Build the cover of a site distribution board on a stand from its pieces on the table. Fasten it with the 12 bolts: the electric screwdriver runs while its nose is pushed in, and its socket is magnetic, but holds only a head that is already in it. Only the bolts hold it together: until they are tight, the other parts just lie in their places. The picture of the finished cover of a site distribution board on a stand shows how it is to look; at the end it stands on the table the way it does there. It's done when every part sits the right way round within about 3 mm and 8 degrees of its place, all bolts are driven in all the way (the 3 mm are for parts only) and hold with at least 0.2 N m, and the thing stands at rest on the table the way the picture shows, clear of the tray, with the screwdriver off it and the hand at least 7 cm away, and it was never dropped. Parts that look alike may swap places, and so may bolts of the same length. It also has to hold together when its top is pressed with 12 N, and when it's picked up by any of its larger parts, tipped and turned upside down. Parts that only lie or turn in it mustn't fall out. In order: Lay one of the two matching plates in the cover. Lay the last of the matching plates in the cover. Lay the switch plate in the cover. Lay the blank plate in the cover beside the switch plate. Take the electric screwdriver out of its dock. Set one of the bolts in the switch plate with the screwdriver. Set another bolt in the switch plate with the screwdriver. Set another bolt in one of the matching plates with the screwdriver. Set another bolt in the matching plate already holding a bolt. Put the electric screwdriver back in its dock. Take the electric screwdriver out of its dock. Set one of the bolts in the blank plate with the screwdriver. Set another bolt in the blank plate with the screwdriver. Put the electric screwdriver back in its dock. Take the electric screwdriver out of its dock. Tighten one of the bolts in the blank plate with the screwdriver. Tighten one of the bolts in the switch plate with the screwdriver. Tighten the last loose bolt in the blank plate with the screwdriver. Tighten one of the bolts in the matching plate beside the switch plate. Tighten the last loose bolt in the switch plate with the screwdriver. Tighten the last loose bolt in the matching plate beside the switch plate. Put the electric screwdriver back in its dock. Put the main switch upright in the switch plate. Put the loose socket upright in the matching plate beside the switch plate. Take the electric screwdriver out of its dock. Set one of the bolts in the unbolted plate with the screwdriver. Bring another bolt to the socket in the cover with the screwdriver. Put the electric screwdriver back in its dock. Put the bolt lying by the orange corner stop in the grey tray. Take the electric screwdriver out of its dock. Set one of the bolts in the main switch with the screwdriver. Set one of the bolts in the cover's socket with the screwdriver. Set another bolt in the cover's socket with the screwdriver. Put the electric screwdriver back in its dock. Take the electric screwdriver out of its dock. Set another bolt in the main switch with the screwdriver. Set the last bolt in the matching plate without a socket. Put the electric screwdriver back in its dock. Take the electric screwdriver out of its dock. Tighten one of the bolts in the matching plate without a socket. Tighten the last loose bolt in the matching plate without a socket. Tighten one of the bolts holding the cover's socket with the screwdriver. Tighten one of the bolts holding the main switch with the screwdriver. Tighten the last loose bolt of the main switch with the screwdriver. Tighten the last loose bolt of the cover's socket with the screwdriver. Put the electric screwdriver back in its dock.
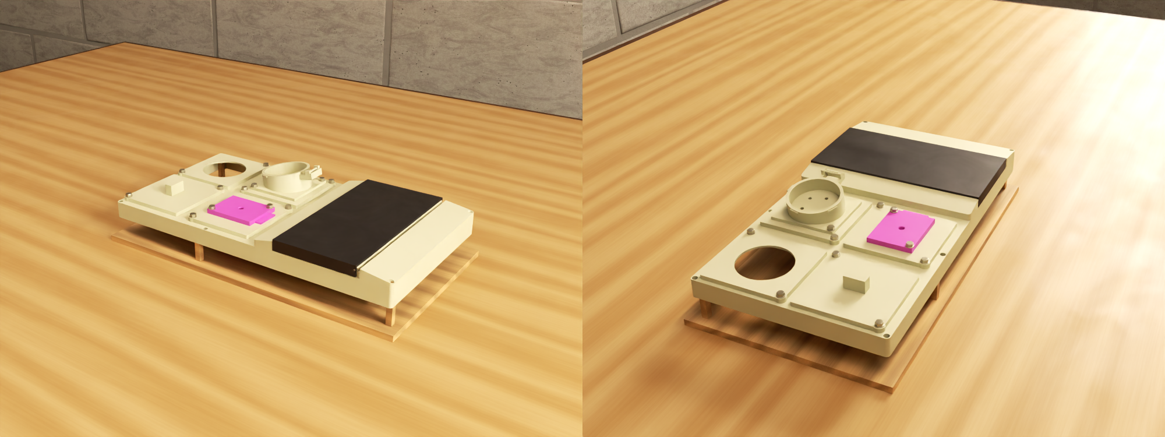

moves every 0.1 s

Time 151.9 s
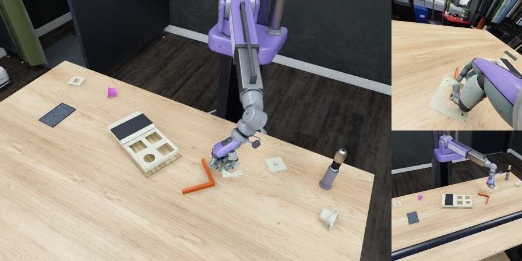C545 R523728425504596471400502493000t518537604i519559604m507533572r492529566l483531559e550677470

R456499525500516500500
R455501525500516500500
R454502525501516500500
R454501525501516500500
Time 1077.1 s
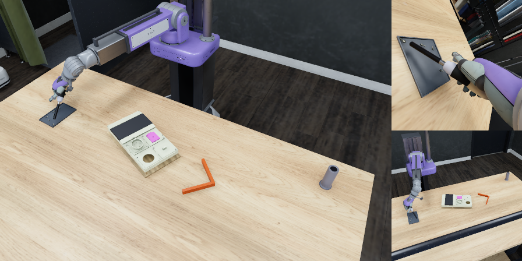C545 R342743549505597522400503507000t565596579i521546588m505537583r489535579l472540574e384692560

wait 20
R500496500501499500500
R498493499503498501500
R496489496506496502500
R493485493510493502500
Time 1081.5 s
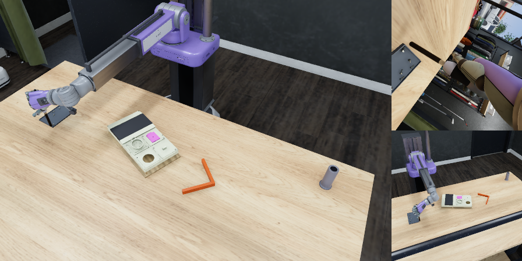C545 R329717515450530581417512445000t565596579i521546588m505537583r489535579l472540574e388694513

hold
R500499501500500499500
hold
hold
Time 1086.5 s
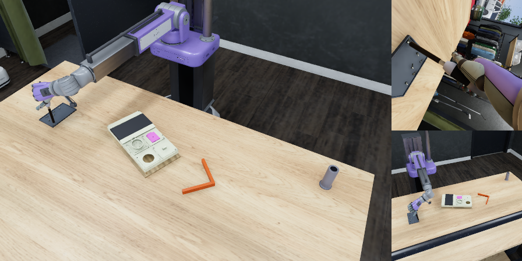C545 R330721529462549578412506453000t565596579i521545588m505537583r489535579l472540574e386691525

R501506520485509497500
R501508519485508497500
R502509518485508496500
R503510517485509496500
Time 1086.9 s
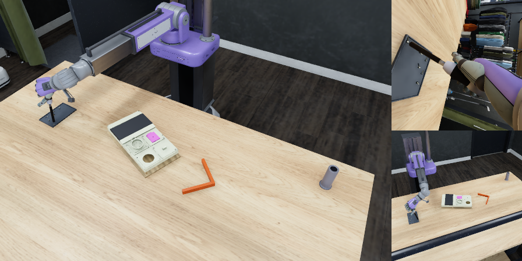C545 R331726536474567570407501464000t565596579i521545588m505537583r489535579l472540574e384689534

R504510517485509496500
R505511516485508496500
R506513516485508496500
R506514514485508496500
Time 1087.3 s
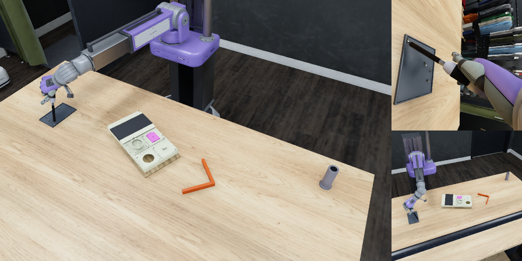C545 R333732542486582556403500476000t565596579i521545588m505537583r489535579l472540574e382689543

R506514513485509497500
R507515512485509497500
R508516511485508496500
R507516510485508496500
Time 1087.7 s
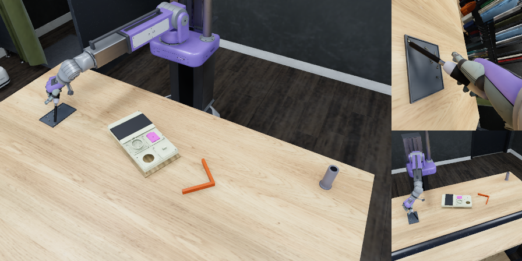C545 R337740546496592538401501488000t565596579i521545588m505537583r489535579l472540574e382692552

R507516510485508497500
R507515508486507497500
R506511506490505497500
R503507504494504498500
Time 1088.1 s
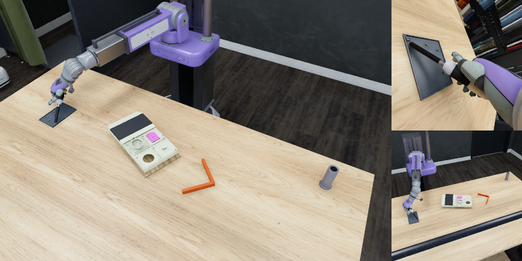C545 R340747548503597522400503497000t565596579i521545588m505537583r489535579l472540574e383695561

hold
R501499501
hold
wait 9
R500499500
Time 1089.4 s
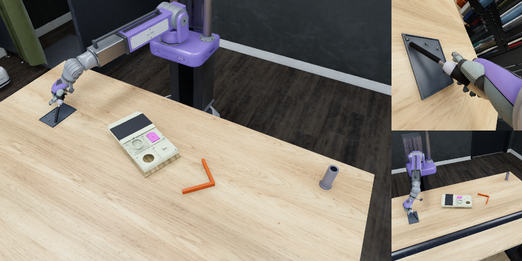C545 R340747548503598521400504498000t565596579i521545588m505537583r489535579l472540574e383695561

R499500499499500501500
R499500499
R500501498
R500501497
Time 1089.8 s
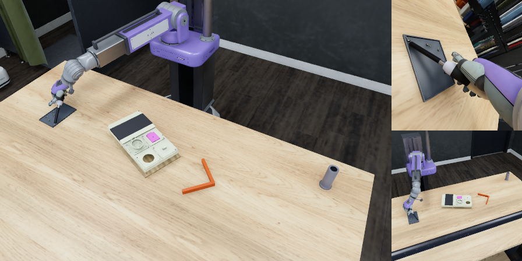C545 R339748547502598520400503498000t565596579i521545588m505537583r489535579l472540574e383696561

R500500497
R500499498
R500499499
R501500499
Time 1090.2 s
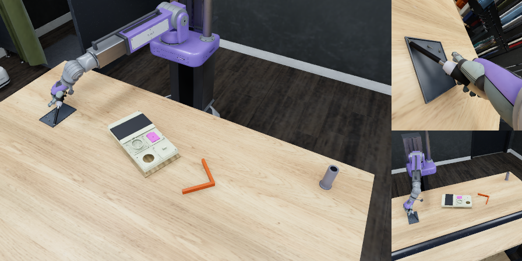C545 R339748546502598520400503499000t565596579i521545588m505537583r489535579l472540574e383697560

R504503499498504500500
R508506499496508500500i500498496
R510509499495509501500
R510510499495509501500
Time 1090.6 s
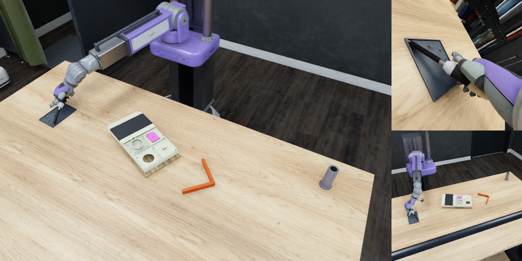C545 R343751545503599512400502509000t565596579i521545588m505537583r489535579l472540574e385699560

R508510498495507501500
R506510497495505501500i500498496
R504508498496502501500
R501506499498500500500
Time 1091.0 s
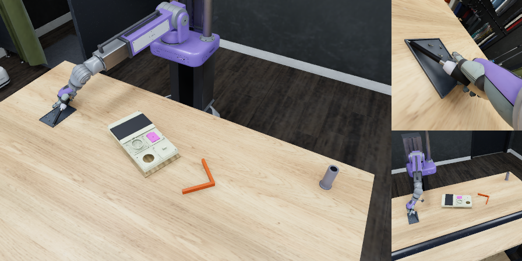C545 R345755545501600503401501516000t565596579i521545587m505537583r489535579l472540574e388702562

R500505499500500500500
R500504499500500500500
R500504499500500500500m500499495
R499503499
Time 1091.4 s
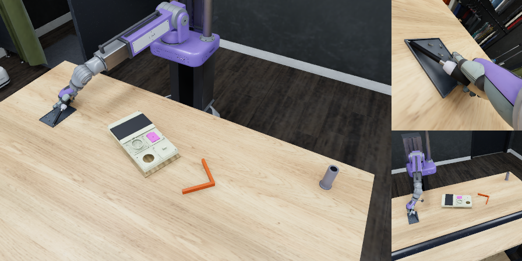C545 R345756545500600499401500516000t565596579i521545587m505536582r489535579l472540574e389703564

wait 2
R499500498503499499500
hold
R500501499
R500501499
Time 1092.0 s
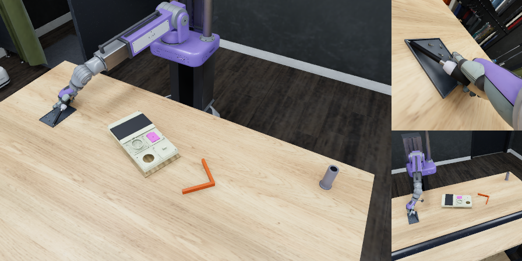C545 R345756545500600499401500516000t565596579i521545587m505536582r489535579l472540574e389704564

hold
R499497500
R499493502505500499500
R499491502506500498500
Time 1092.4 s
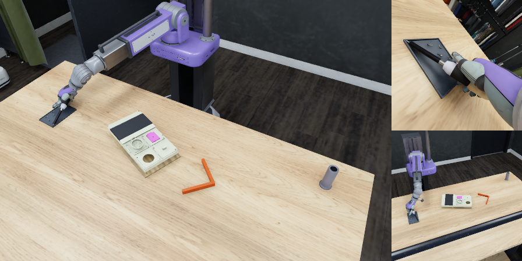C545 R345755545501600502401501516000t565596579i521545587m505536582r489535579l472540574e389703563

R499489502506500498500
R499489504505499498500
R498488506505498499500
R496483507507496498500
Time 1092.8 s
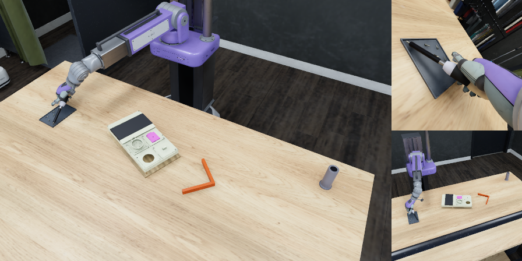C545 R344750547503599510401502514000t565596579i521545588m505536583r489535579l472540574e387699562

R494478507510494498500
R495479506509495498500
R498485504507496499500
R500491502
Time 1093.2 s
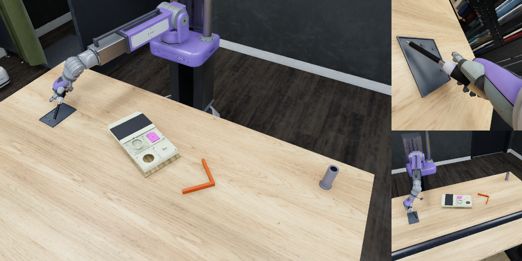C545 R342743549505597522400503507000t565596579i521545588m505536583r489535579l472540574e385693560

hold
R500498501
hold
hold
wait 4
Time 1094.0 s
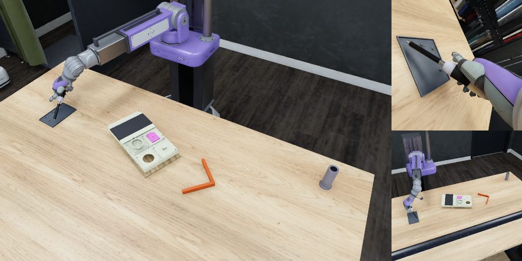C545 R342743549505597522400503507000t565596579i521545588m505536583r489535579l472540574e385692560

hold
hold
hold
hold
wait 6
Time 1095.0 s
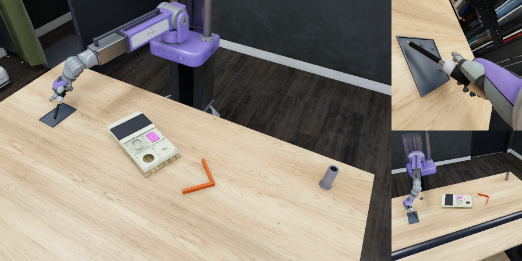C545 R342743549505597522400503507000t565596579i521545588m505536583r489535579l472540574e385692560

hold
hold
hold
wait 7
R500496500
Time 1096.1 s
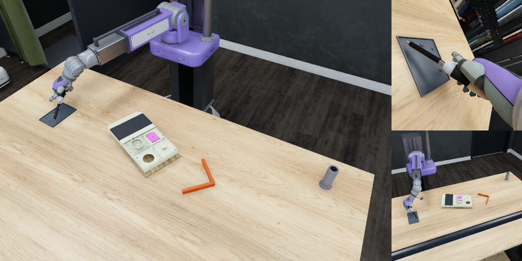C545 R342743549505597522400503507000t565596579i521545588m505536583r489535579l472540574e385692560

R500493499
R501488496501498500500
R503483492502495501500
R507479486503492502500
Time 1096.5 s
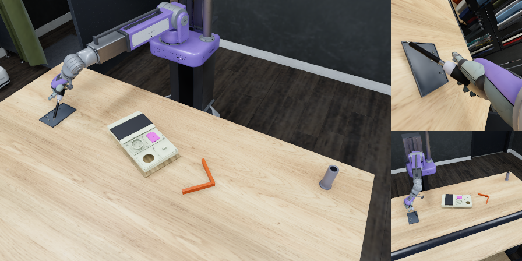C545 R343738546503597524400502502000t565596579i521545588m505536583r489535579l472540574e385689558

R510476480504490503500
R512474474505487504500
R514476470506485504500
R516477468506484504500
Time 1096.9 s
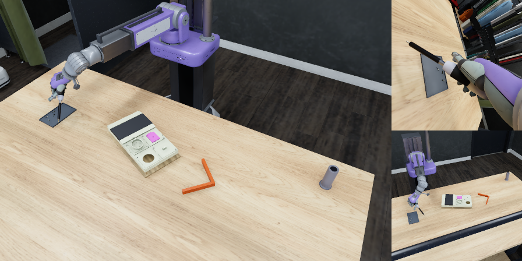C545 R348728535492594532402497482000t565596579i521545588m505536583r489535579l472540574e392682550

R517478469507484504500
R518479469507484505500
R519481468506484505500
R520484469506484505500
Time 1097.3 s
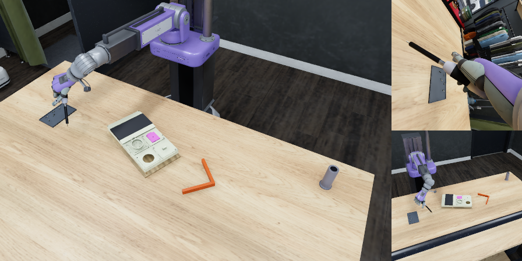C545 R355719521477589538409494459000t565596579i521545588m505536583r489535579l472540574e402678540

R521486469507485505500
R523488469507485505500
R526488468507485505500
R526489469506485506500
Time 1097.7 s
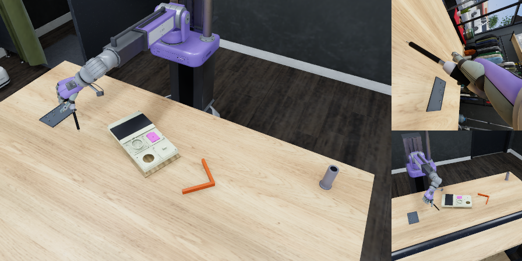C545 R365715507461582541421493439000t565596579i521545588m505536583r489535579l472540574e413676531

R524490470506485506500
R525489471507485506500
R528488470507485507500
R529488470507485507500
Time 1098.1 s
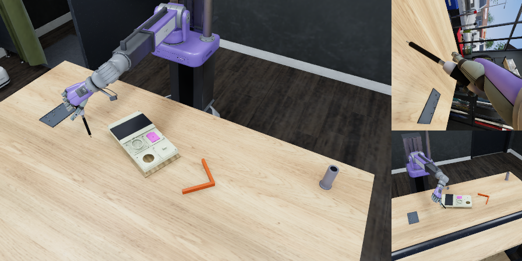C545 R376710494444573539437494422000t565596579i521545588m505536583r489535579l472540574e425675523

R529489470507485507500
R530490472506486507500
R531491473506486507500
R532491474507486508500
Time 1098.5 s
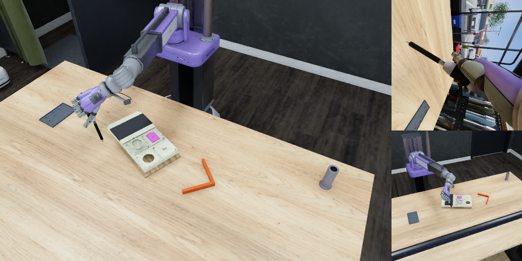C545 R388706481429562533456497410000t565596579i521545588m505536583r489535579l472540574e437676516

R534492474507486508500
R535492475506487508500
R536492475506487508500
R537492475506486509500
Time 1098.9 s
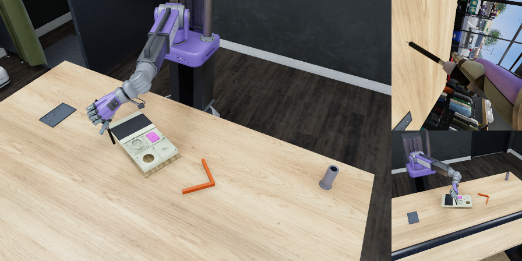C545 R403703469416549523475502403000t565596579i521545588m505536583r489535579l472540574e451677511

R539493476506486509500
R540495478506488509500
R540498479506489509500
R536502482505490507500
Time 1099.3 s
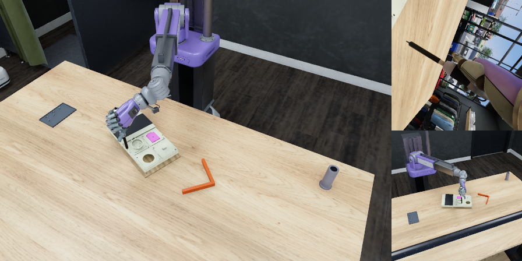C545 R420702458407534511492509401000t565596579i521545588m505536582r489535579l472540574e466679506

R531506485503492505500
R524508489502495503500
R517509492501497502500
R509507496
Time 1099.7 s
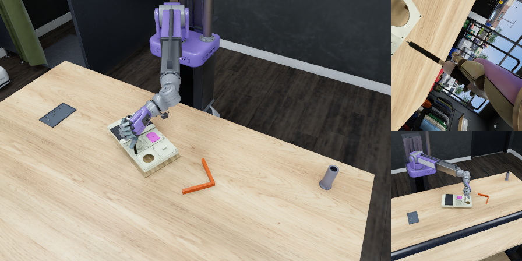C545 R429705453404529506498512401000t565596579i521545588m505536582r489535579l472540574e475684503

R503504499
R501501501
hold
R500499501500500499500
hold
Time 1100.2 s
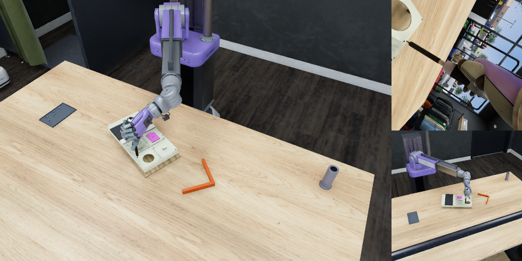C545 R430707453405529506498512401000t565596579i521545588m505536582r489535579l472540574e476686503

hold
R499498502500500499500
hold
hold
R500498501
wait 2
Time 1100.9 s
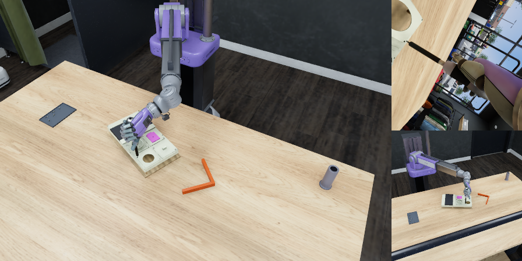C545 R430707453405530506498512401000t565596579i521545588m505536582r489535579l472540574e476685503

hold
hold
hold
hold
R499499502
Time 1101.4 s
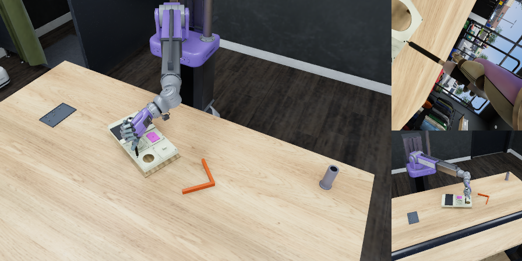C545 R430707453405530506498512401000t565596579i521545588m505536582r489535579l472540574e476685503

R499499503
R500499502
R500499501
R500500501
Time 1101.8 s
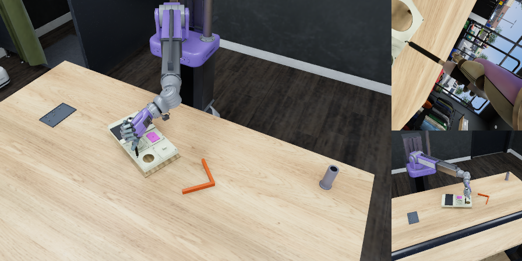C545 R430707453405530506498512401000t565596579i521545588m505536582r489535579l472540574e475686503

R500500502
hold
R500499502
hold
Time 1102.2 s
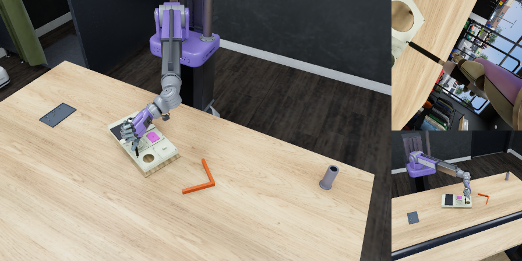C545 R430708453405530506498512401000t565596579i521545588m505536582r489535579l472540574e476686503

hold
R500498501
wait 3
R500499501
hold
hold
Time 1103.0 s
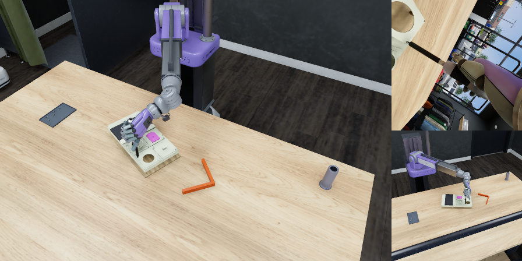C545 R430708453405530506498512401000t565596579i521545588m505536582r489535579l472540574e476687503

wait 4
R499499501
hold
hold
hold
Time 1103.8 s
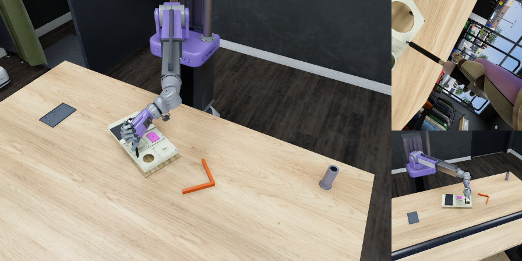C545 R430708453405530506498512401000t565596579i521545588m505536582r489535579l472540574e476687503

Rr500499496
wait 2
R500498502
R500497502
R499496501
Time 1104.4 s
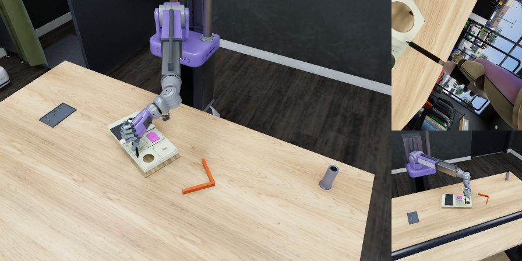C545 R430708453405530506498512401000t565596579i521545588m505536582r489535579l472540574e476686503

R497496501
R497498502
hold
R499499502
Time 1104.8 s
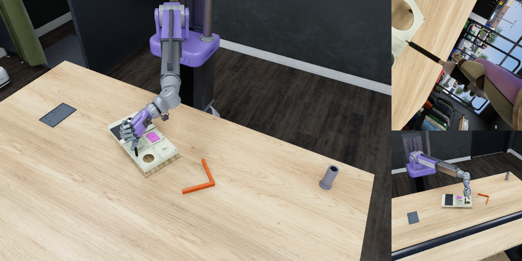C545 R429708453405530506498512401000t565596579i521545588m505536582r489535579l472540574e475686503

hold
R499499501
hold
R500499501
R500499501
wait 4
R500498501
R500496502
